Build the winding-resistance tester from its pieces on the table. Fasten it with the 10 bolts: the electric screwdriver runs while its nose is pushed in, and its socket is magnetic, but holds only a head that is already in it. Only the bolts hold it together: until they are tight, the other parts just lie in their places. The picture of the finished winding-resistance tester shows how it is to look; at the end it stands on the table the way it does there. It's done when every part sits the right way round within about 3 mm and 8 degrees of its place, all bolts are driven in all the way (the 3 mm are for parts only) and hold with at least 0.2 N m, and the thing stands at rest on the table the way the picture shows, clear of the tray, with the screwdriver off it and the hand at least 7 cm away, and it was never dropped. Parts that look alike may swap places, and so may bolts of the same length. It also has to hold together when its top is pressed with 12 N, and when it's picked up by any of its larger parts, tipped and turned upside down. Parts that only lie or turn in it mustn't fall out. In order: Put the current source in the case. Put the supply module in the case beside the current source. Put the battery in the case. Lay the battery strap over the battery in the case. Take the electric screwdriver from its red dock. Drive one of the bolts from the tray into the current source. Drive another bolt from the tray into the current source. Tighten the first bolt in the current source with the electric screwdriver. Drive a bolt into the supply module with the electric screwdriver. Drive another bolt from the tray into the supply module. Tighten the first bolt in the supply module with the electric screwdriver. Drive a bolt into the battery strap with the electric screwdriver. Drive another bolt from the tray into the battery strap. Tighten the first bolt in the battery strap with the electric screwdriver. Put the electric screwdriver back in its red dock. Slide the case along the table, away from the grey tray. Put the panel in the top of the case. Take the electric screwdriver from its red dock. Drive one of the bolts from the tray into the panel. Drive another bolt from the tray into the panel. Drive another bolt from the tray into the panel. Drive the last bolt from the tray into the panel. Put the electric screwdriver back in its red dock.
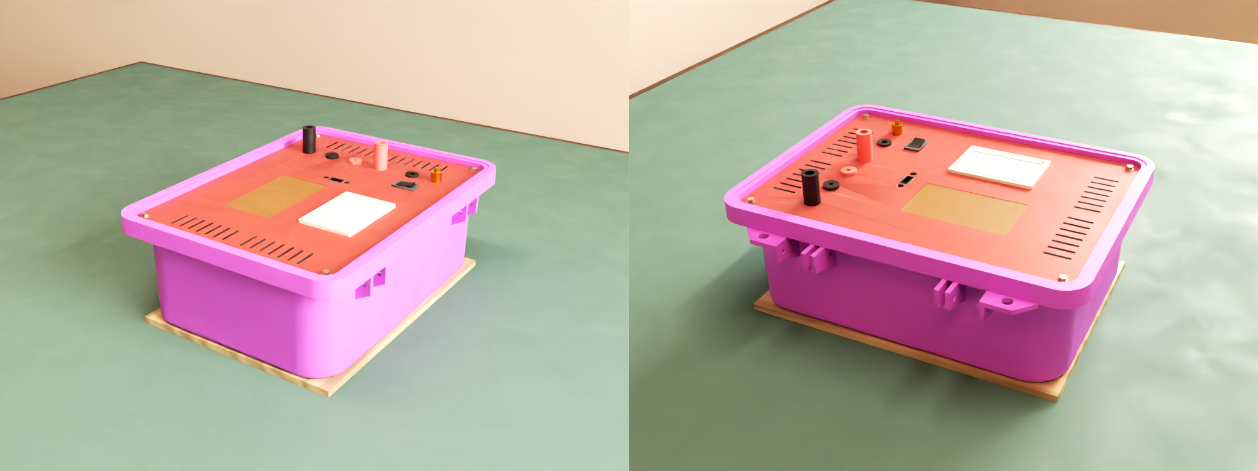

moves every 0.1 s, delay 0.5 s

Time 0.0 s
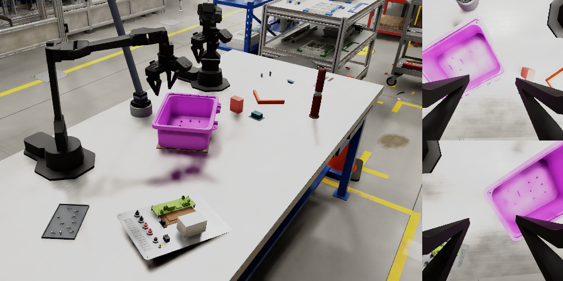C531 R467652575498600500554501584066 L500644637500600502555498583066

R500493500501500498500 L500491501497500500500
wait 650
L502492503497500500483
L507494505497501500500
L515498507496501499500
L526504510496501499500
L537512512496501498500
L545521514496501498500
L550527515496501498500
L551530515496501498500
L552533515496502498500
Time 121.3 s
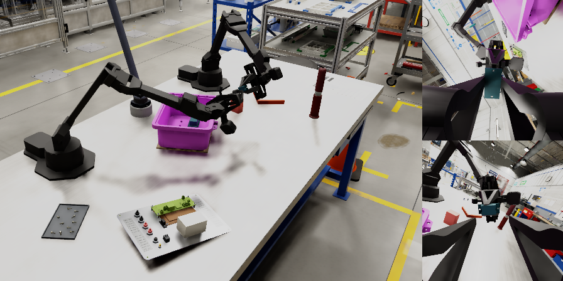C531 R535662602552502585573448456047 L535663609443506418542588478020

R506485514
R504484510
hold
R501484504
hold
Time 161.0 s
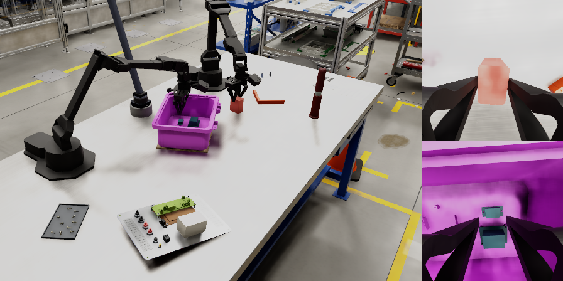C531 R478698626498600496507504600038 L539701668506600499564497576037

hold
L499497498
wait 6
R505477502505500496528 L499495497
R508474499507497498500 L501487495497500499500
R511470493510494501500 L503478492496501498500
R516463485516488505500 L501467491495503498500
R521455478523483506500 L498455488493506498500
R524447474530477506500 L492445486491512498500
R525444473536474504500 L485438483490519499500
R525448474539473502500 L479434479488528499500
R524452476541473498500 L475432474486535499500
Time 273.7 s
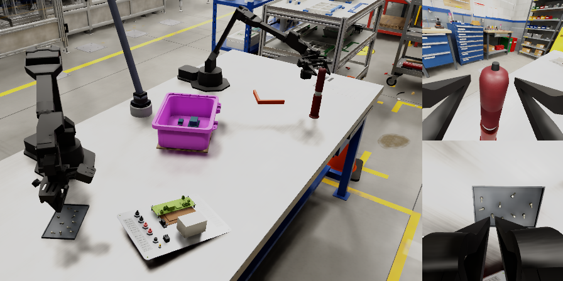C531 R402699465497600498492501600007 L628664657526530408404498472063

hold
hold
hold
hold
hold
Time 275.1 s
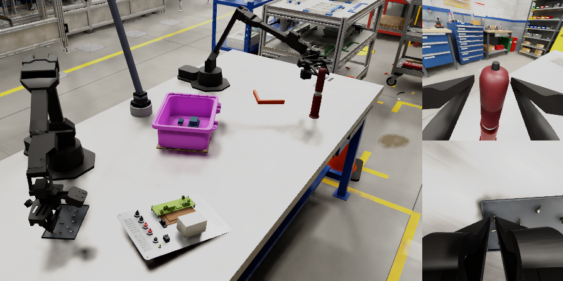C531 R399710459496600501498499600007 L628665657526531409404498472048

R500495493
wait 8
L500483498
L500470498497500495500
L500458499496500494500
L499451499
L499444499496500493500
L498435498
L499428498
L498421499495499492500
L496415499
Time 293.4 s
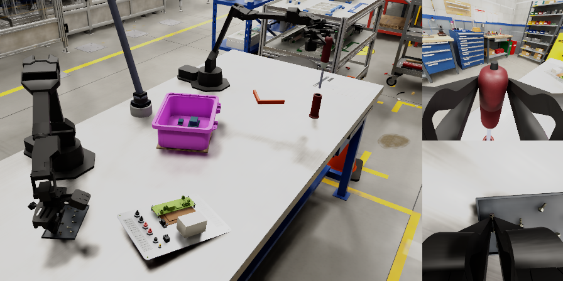C531 R400713460496600501498499600002 L630629657529529409405499469035

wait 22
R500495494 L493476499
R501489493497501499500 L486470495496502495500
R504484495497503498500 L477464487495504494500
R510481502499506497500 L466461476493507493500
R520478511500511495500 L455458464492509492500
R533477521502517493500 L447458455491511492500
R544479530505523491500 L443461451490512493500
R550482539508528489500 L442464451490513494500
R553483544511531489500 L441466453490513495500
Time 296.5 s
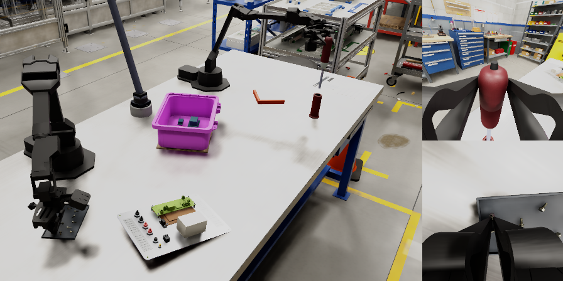C531 R400713460496600501498499600002 L629629657529529409405499470035

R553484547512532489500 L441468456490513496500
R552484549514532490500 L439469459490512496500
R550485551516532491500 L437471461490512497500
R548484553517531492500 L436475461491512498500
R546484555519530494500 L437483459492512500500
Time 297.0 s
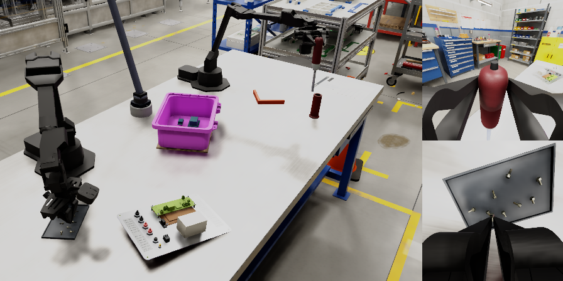C531 R411708468505600507524492597002 L613626641516522404401501483035

R545483557520529496500 L439486457492512500500
R543484559522528498500 L440480458491512499500
R542484561524528500500 L440478458490512499500
R539484563525527502500 L440480459491512499500
R536484564527526505500 L438481461491512500500
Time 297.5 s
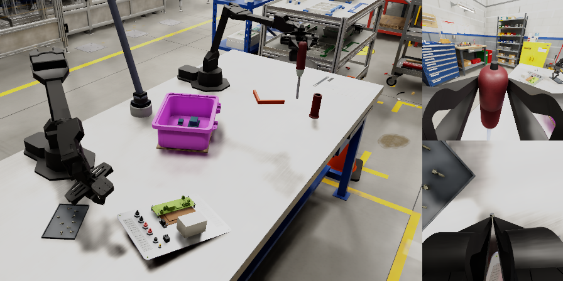C531 R431705487523595521561469572002 L593626624500516401400500500035

R534486565528525507500 L437479463491512500500
R531487566529524510500 L436480465490512500500
R529487567529523512500 L434485468491511501500
R526487568529521514500 L433487470492511501500
R523487569530520517500 L433482472491511501500
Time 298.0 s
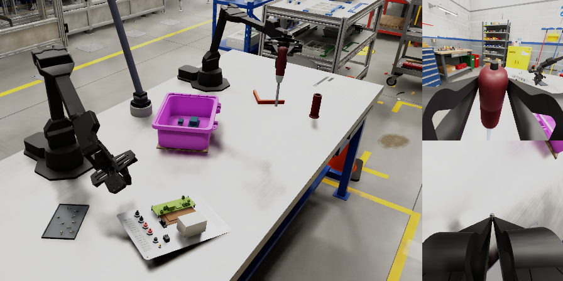C531 R448702509536585538583452529002 L570627608484509402401499516035

R520487568530519518500 L433479473490511501500
R517486564528517519500 L434476474489511501500
R514483557524515516500 L434472475489511501500
R513479545519511511500 L434473475490511501500
R512478531512507506500 L433475476490510501500
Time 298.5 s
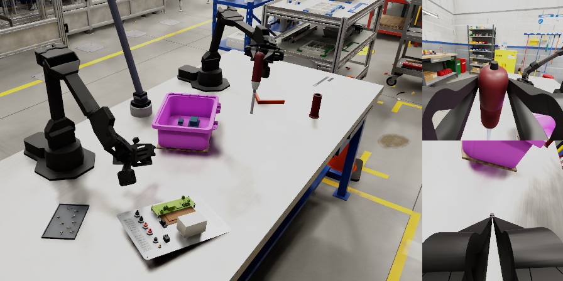C531 R461698533541572556591463481002 L545629595469503405405499531035

R510479517 L433478478490510502500
R508481509 L432482481491510502500
L431486485491510503500
L432488488492509503500
R506488501 L437489491492508503500
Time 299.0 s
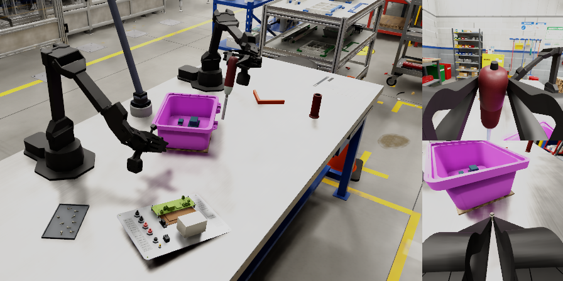C531 R468693557541558570588497452002 L520630584455497411411499545035

L446488493493507503500
L460486495494505503500
L475483496494503503500
L488479498
hold
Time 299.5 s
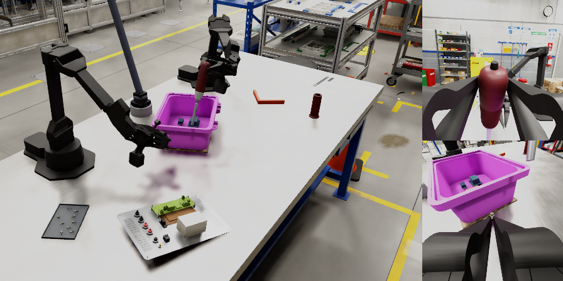C531 R469691561541556572586504449002 L494633577444492418417500556035

L499473502
L499471504
L501468505
L501466507
hold
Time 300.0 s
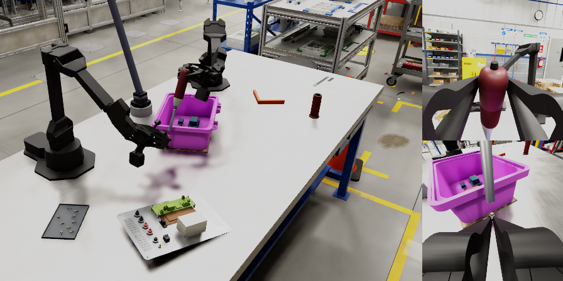C531 R470691561541556572586503449002 L478638575438490422422499562035

L502465507
hold
L502465507
hold
hold
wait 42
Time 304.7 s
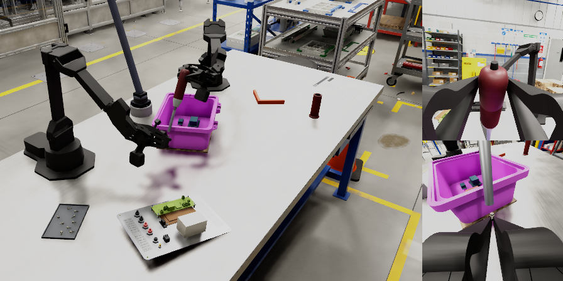C531 R470690561541556572586503449002 L478638574439490422422498562035

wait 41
R504490501 L501467506
R503489502 L501470506
R502487503 L500473505495501501500
R502485505 L499476505
R501485506 L499478504496501501500
L499478504
hold
hold
hold
hold
hold
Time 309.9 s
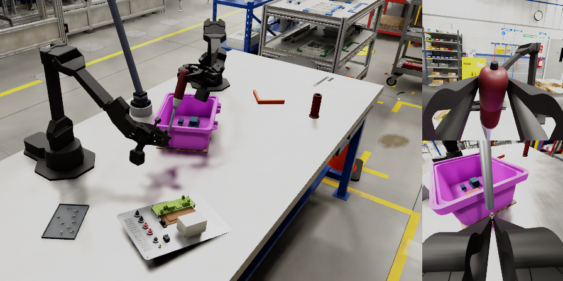C531 R470689561541556572586503449002 L478638575438490422422499562035

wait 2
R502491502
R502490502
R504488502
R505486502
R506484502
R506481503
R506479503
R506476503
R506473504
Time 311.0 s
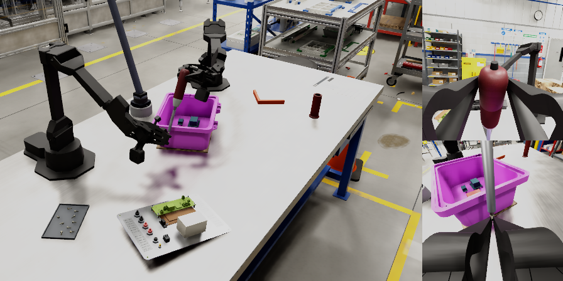C531 R470688562541556572586503448002 L478638575438490422422499562035

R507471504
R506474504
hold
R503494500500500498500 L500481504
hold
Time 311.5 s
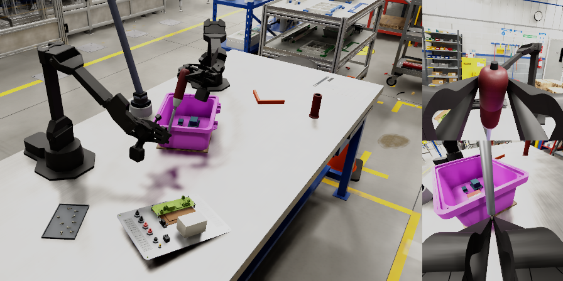C531 R470686562540557572585505448002 L478638575438489422422498562035

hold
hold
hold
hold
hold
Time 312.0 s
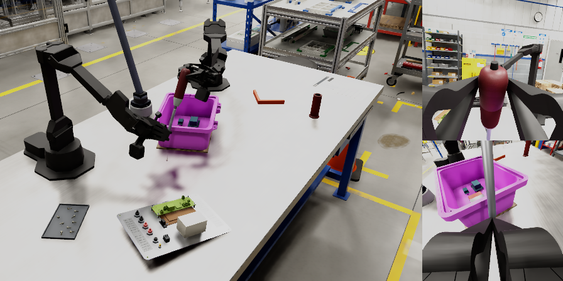C531 R470685562540558571586505448000 L479638575438489422422498562035

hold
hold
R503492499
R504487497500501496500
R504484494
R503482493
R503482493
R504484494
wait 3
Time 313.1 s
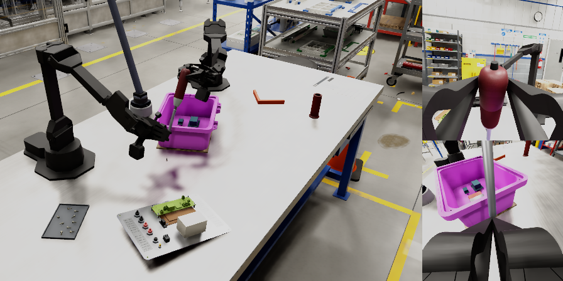C531 R470684561540558571586505449000 L479638575438489422422498562035

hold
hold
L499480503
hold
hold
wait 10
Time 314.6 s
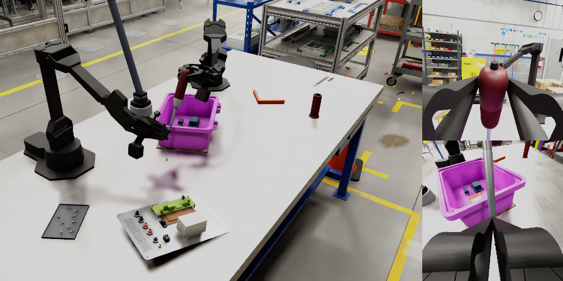C531 R469683560540557572586504449000 L479638575438489422422498562035

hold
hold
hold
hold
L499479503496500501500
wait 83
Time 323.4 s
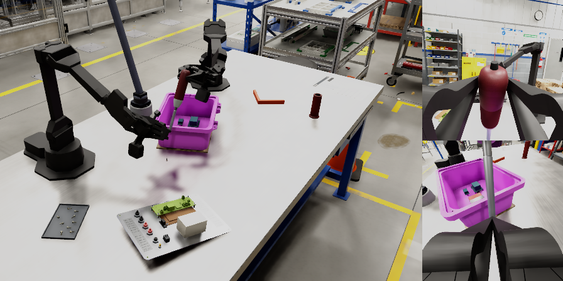C531 R470682560540557571586504448000 L479639574438490422422498562035

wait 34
R503491498500501497518 L499476505
R503489497 L503466510494500501500
R503486495 L507453517492500501500
R500484491499500497500 L514443527490500500500
R498484487497498497500 L520433536
R497492488492493499500 L527434546
R497502493486486501500 L531445552492499500500
R499515501479479503500 L530459554494500500500
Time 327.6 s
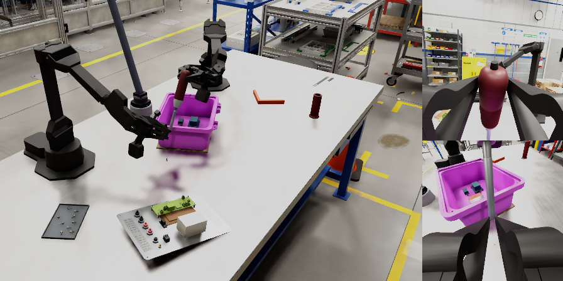C531 R470682560540557571586504448012 L479639574438490422422498562035

R502527508473472503500 L528469552495500501500
R504534513469468503500 L522476544496501502500
R507536512467466501500 L515479534
R509535511468467500500 L508477524
R510533510470469499500 L503474517494500501500
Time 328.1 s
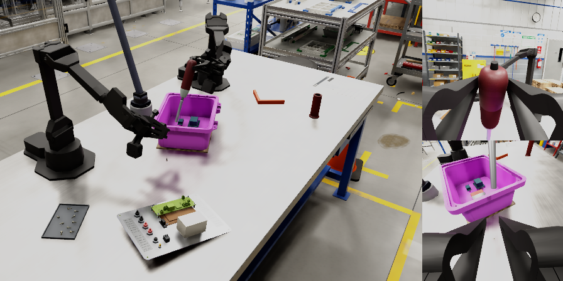C531 R468681557535562570588502453018 L485632584438489422422500562035

R511528508476474498500
R510523507482479497500
R507517504489487497500
R502512502495493499500
R501506501
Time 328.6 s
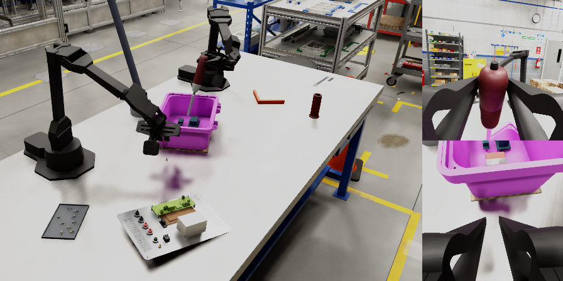C531 R467696560504587549600499493018 L494634596438490422422498563035

R500502501
hold
hold
hold
hold
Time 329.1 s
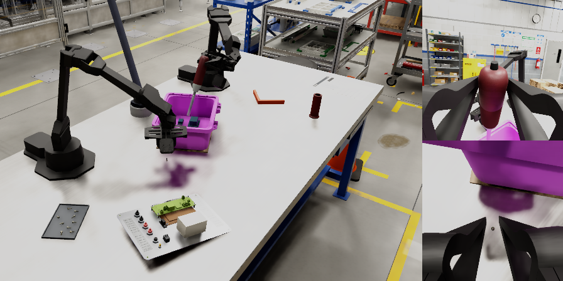C531 R468706563493596527598502519018 L494634597438490422422497563035

hold
hold
hold
hold
hold
hold
hold
R501498501
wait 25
